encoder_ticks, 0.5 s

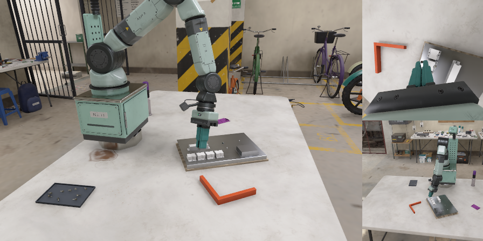R joints -3 48 -8 118 -38 21 -16, 400 -128 846, -5 -33 -94, -78 60 -17, 6. Camera 550 -932 1271, -25 89 -37, 97 26 -2
2010,2589,1952,3393,1612,2283,1864,6

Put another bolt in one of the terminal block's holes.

2021,2665,2075,3206,1813,2543,1917,5
